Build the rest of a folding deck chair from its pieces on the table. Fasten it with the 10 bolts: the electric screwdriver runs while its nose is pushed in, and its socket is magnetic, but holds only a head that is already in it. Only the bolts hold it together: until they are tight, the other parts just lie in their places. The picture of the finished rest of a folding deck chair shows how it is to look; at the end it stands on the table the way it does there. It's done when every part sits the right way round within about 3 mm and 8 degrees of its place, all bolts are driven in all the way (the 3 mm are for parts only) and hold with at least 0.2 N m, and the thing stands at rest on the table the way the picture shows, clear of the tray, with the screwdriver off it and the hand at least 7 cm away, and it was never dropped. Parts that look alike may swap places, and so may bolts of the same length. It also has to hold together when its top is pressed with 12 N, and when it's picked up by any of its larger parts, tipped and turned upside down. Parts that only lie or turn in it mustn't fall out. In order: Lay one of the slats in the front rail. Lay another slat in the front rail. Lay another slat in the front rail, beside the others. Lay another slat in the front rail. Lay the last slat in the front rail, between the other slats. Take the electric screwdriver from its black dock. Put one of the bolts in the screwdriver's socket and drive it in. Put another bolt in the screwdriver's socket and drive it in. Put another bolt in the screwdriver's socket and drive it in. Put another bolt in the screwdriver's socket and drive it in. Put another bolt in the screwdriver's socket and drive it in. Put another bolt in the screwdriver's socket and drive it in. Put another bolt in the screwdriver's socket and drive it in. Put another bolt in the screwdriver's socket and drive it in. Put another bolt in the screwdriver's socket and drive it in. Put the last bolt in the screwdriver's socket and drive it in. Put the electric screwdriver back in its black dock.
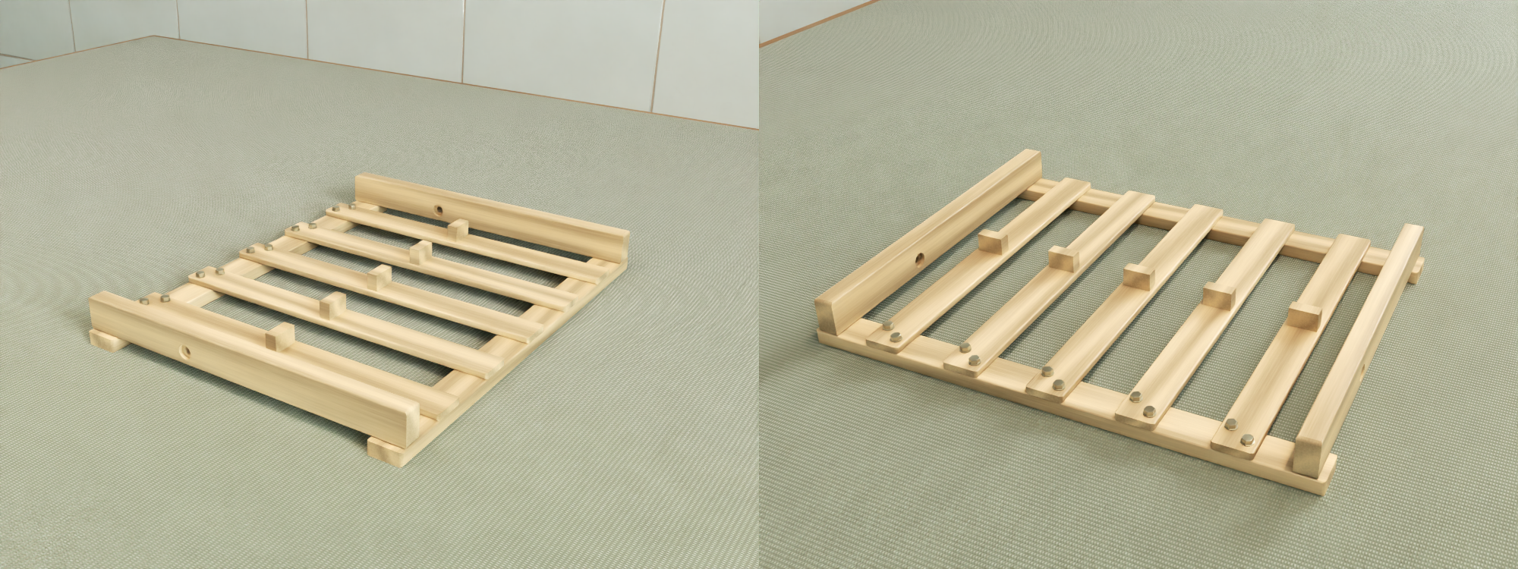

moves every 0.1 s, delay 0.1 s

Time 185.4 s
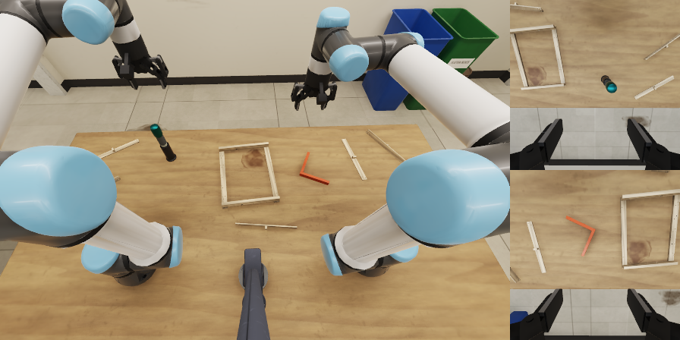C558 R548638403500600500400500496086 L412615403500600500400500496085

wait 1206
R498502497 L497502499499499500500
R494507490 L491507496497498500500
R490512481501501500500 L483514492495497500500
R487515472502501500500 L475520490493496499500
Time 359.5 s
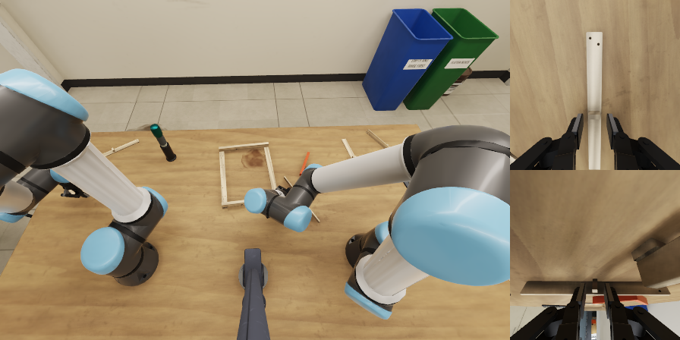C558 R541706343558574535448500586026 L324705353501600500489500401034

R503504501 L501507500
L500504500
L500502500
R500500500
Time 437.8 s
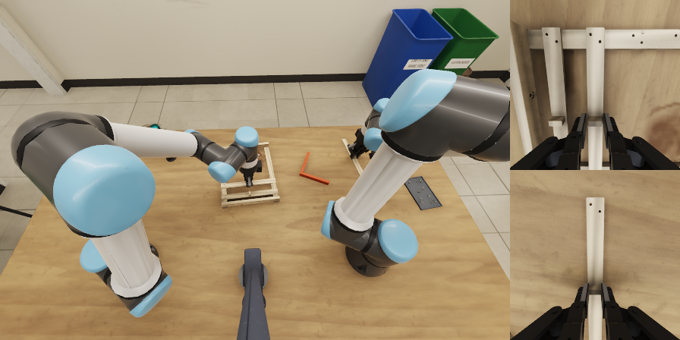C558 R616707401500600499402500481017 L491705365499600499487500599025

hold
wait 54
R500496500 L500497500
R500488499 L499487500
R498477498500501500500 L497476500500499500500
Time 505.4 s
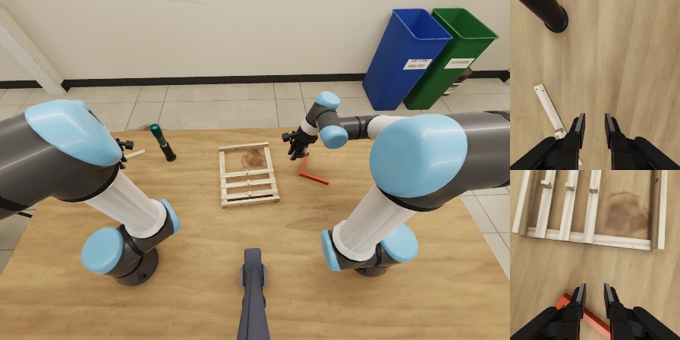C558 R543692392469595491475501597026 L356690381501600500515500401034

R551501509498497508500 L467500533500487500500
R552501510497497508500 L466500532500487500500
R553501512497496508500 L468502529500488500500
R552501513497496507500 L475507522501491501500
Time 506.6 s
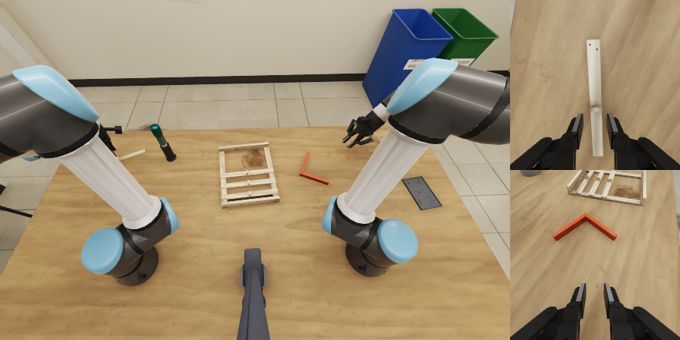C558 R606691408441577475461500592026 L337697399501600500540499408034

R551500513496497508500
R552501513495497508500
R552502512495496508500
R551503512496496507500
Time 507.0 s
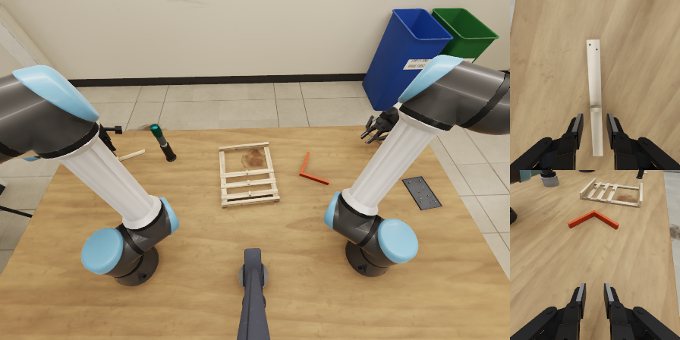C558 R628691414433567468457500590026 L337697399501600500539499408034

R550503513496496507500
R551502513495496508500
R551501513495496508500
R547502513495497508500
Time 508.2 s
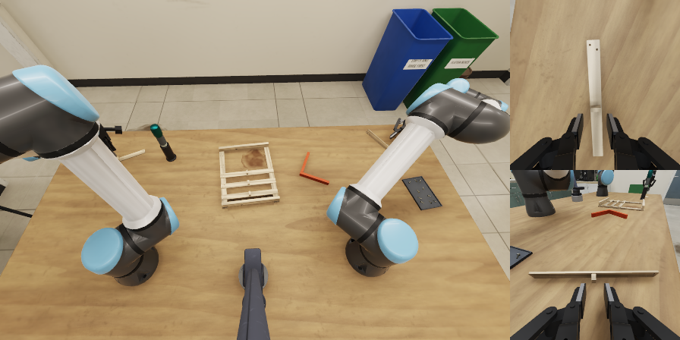C558 R668703424425549455448501586026 L337697399501600500539499408034

hold
hold
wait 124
R499502499 L500503500500499500500
R494505496 L499509498500498500500
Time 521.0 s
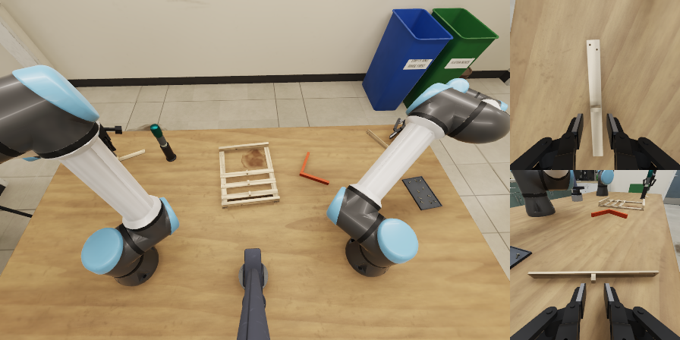C558 R668703424425549455448501586026 L337697399501600500540499408034

R491507494 L498514497500497500500
R492506494500499500500 L498514499
R495505495 L499512500500498500500
R496504497 L500510500
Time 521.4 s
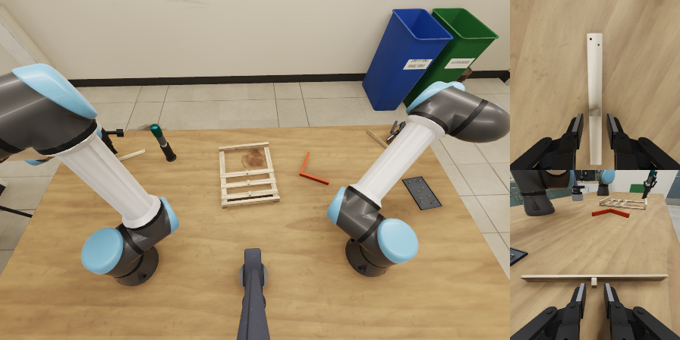C558 R665706421426548454448501585026 L337703398501600500543499410034

R496503498 L500509499
R496503498 L500509500
R497502498 L500507501
R498501499
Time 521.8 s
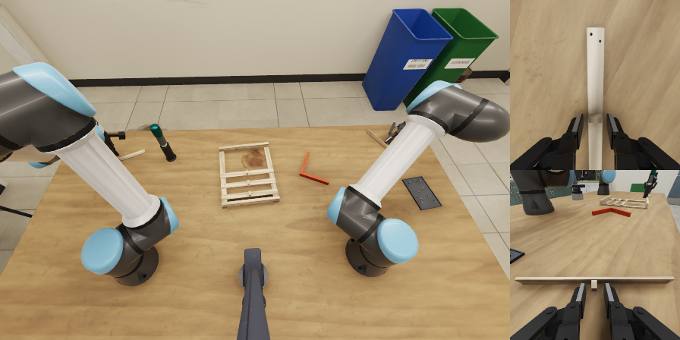C558 R663708420426549454448501585026 L336707398501600500543499410034

L500501500
hold
R500500500500500500474 L500500500500500500466
hold
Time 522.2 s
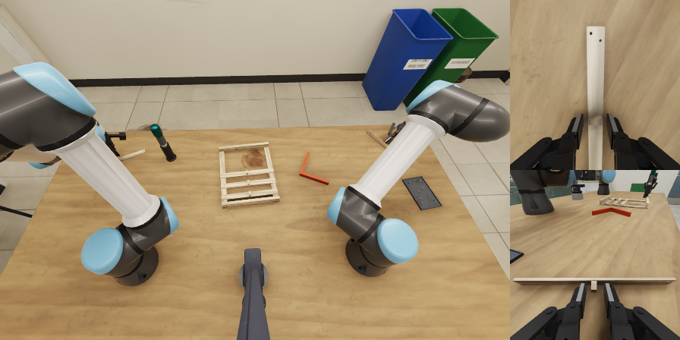C558 R663708420426549454448501585026 L337707398501600500543499410033

hold
hold
hold
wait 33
R500493500501500498500 L500492500
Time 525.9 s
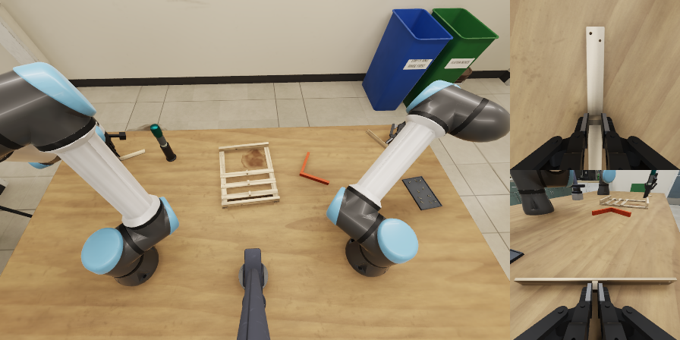C558 R663708420426549454448501585007 L337707398501600500543499410017

R499484500503500495500 L499482499
R497485499509500486500 L502470495500501500500
R495494497514500476500 L508464490500503500500
R494499496518500469500 L518469481500508500500
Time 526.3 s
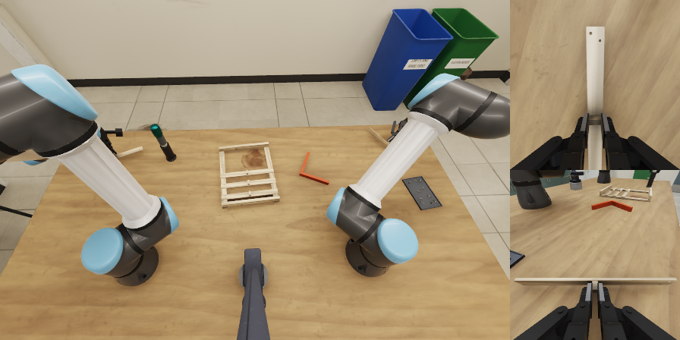C558 R662703420433562459448500585007 L337698396501600500542500409017

R493499496521500465500 L528483471499512500500
R493499496522500464500 L535493464499515500500
R494498496522500463500 L537497461499516500500
R494499496521500464500 L537498463499516500500
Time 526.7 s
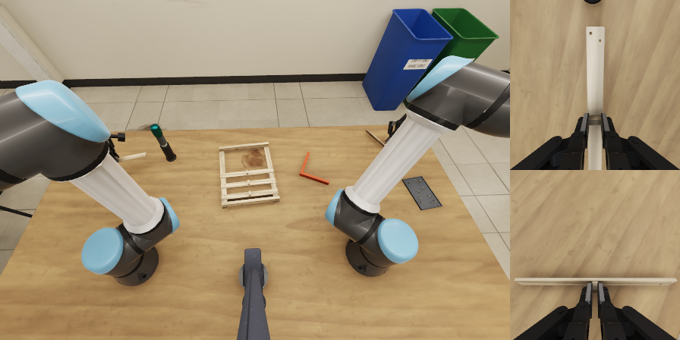C558 R660704418471594482448500586007 L350691384500600501525501403017

R494499496522500464500 L538497464499516499500
R494499496521500465500 L541496467499517499500
R494497496520500466500 L545497470499518500500
R495497497517500470500 L548499476499518500500
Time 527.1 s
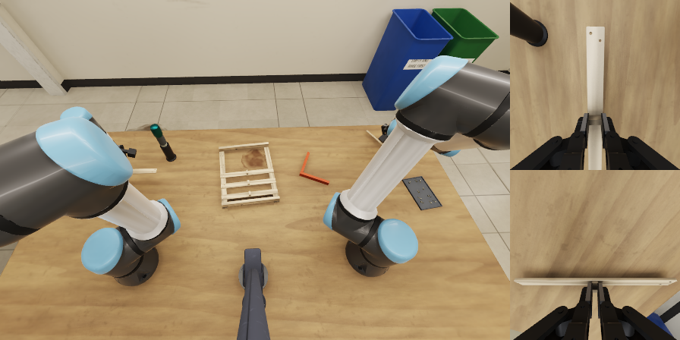C558 R657703417521597513448500586007 L367690369500600500500500400017

R495499497515500474500 L550500482499518499500
R496501498512500479500 L552500489499518499500
R497502498509500484500 L553499494500518499500
R498506499505500490500 L553500496500518499500
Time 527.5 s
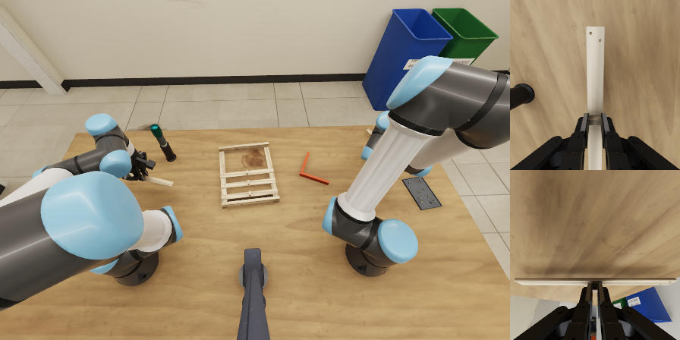C558 R655702415552580532448500585007 L388689362499600500474499404017

R499510499 L552501497500518499500
R500510499501500498500 L552500498500518499500
R500507500 L555499500500519498500
L554499503500522498500
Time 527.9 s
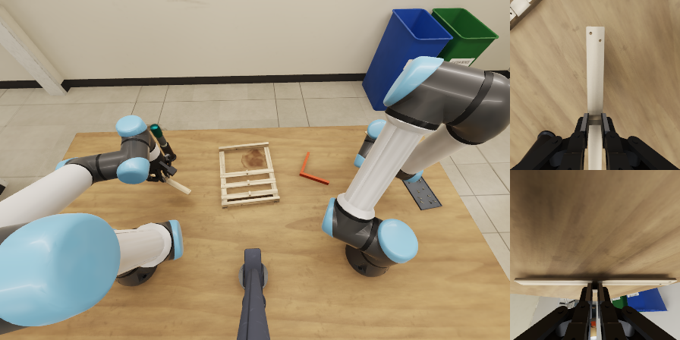C558 R655705415557575534448500586007 L411689361499600500449499414017

R500502500 L552501507500526498500
R500502500 L550503512500531499500
R499503500 L548504517499535499500
L544503522499537498500
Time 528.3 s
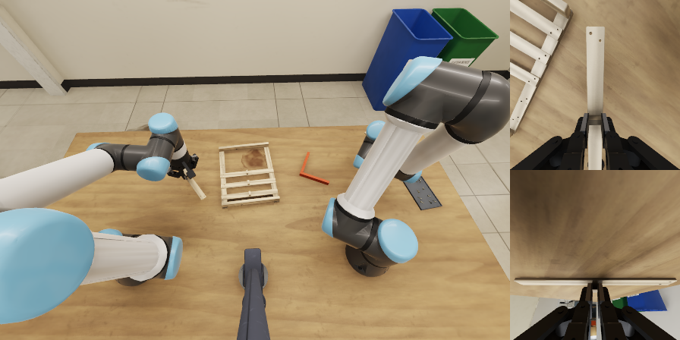C558 R655706415557574534448500586007 L432690364499600499418499443017

R500502500500500500519 L539502526500539498500
L536502529500539499500
R501501500 L536502531500539499500
L537502529500540499500
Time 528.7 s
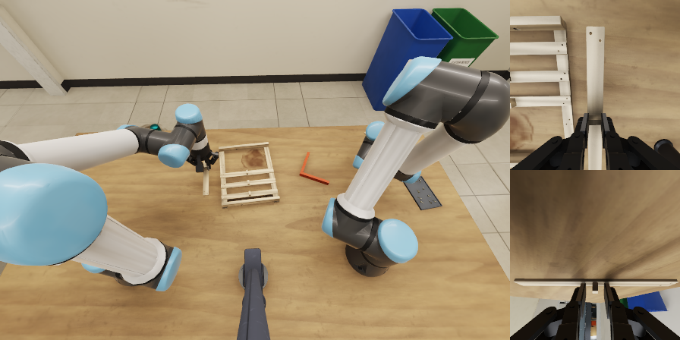C558 R655707415557574534448501586026 L449691375499600498400499496017

L538501527501540499500
L538500527501540499500
L536500528500539499500
L535501527500538499500
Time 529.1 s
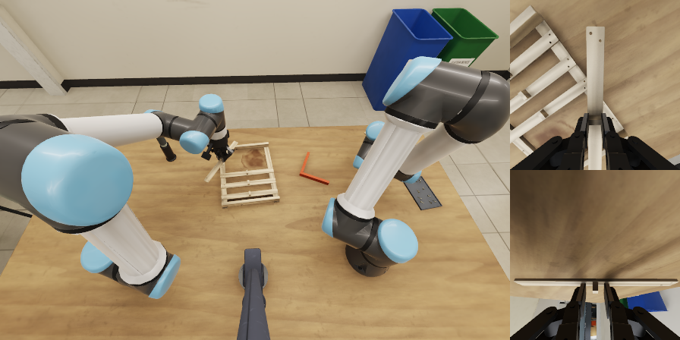C558 R655707415557574534448501586026 L465691387499600499415500553017

L535502524500538499500
L532501523501536500500
L528501522501533500500
L523504519500527499500
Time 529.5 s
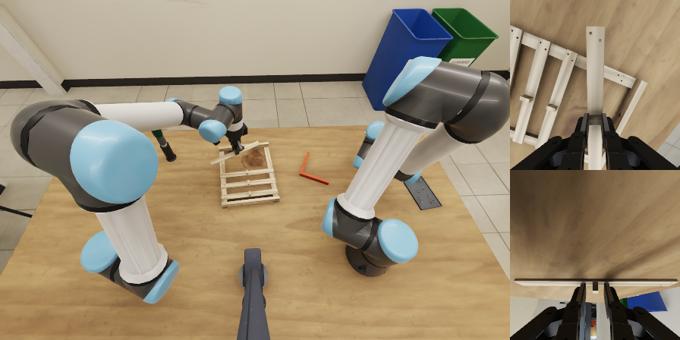C558 R655707415557574534448501586026 L479691398498600499456500590017

L518508515500521499500
L513513512501515499500
L508518508501510499500
L505520504500505500500
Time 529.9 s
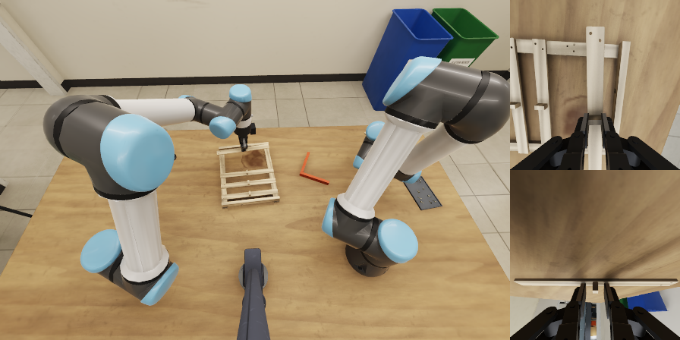C558 R655707415557574534448500586026 L486695404499600500484500599017

L503517502500502500500
L501510501
hold
hold
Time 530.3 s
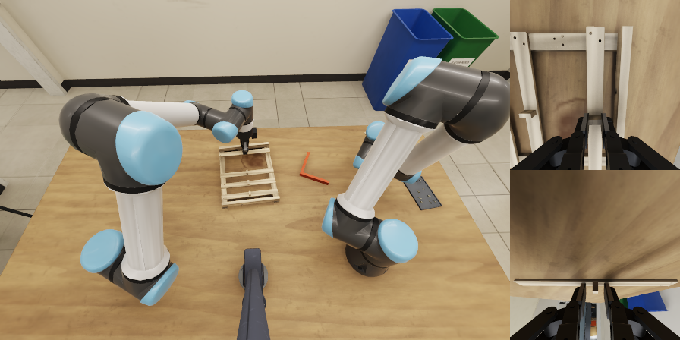C558 R655707415557574534448500586026 L487702405499600500487500599017

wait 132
L500501500
L500502500
L500503500
L499503501
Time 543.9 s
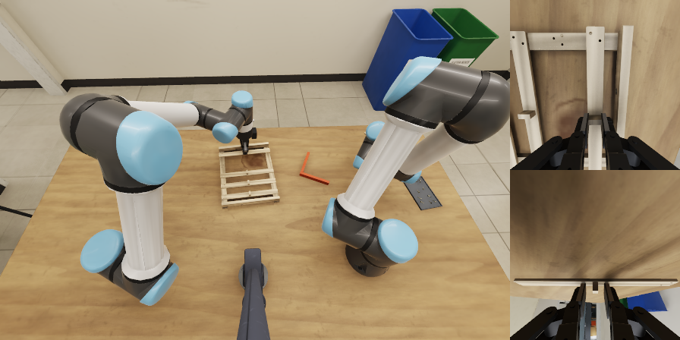C558 R655707415557574534448500586026 L486702405499600500487500599017

hold
L500502500
L500502499
L499503499
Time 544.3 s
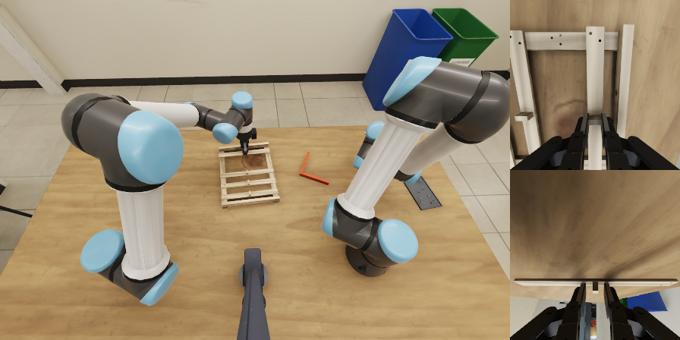C558 R655707415557574534448500586026 L486703405499600500487500599017

hold
L500502500
hold
hold
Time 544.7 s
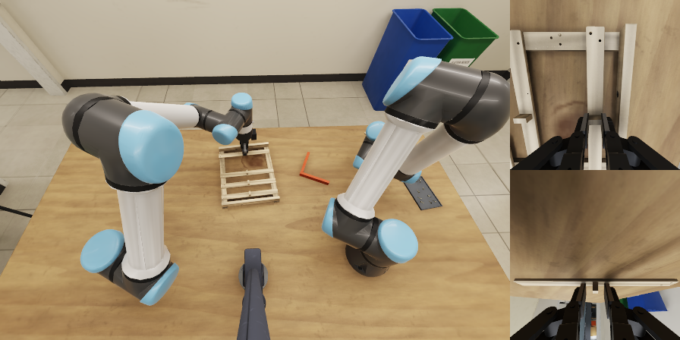C558 R655707415557574534448500586026 L486704404499600500487500599017

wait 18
L501500500
L501501500
L501502500
L501503501
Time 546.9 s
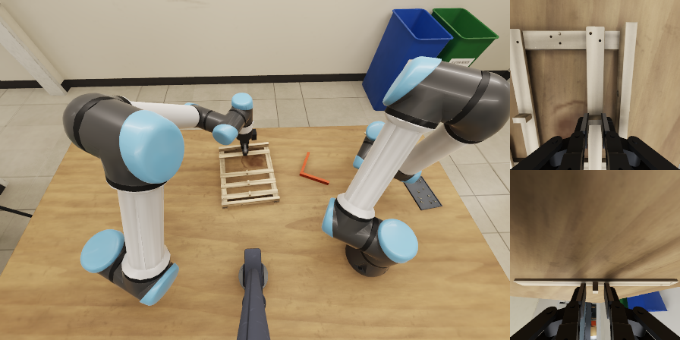C558 R655707415557574534448500586026 L486704404499600500487500599017

L501503500
L500502500
L500502500
hold
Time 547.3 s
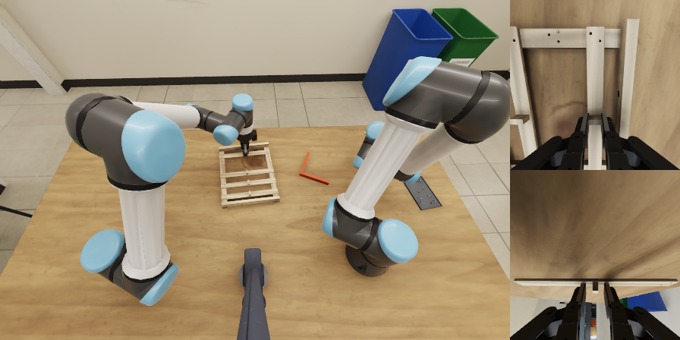C558 R655707415557574534448500586026 L487705405499600500487500599017

L500502500
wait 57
R499498499 L500502500500500500514
R496490497 L500501500500500500508
R494484497500503501500 L500500500
R494482497498511505500
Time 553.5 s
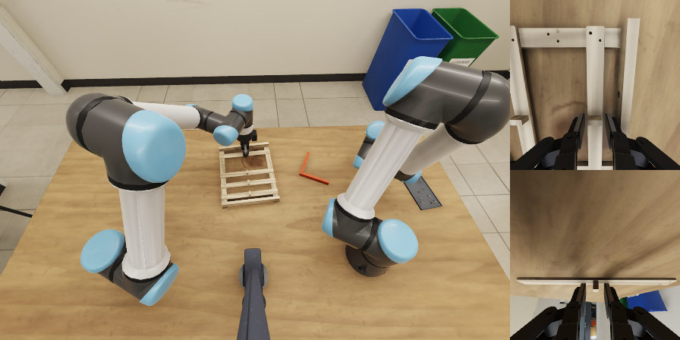C558 R654705414557574534448500586026 L487706405499600500487500599024

R497485498496519509508
R500491499495526512500
R503496500496531514500
R503498501497533515500
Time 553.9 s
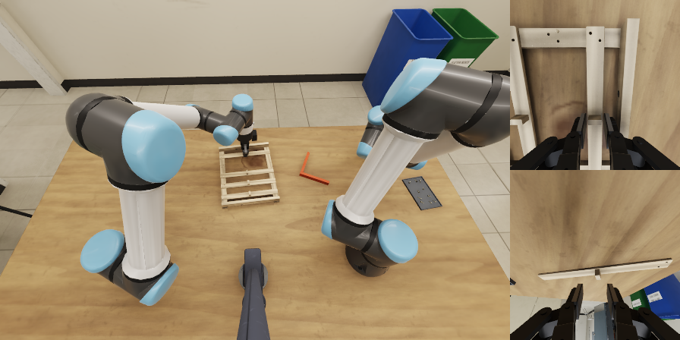C558 R653699414555582516472499596034 L487705405499600500487500599025

R503498501499532516500
R504498501501532516500
R504499502503533516500
R503499503505533516500
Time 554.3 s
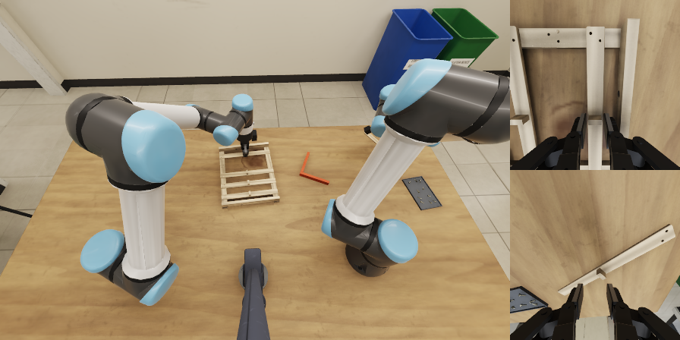C558 R655699414537592492521500598034 L487705405499600500487500599025

R504498503507532515500
R504498503508530513500
R503499504509528511500
R502499503508523508500
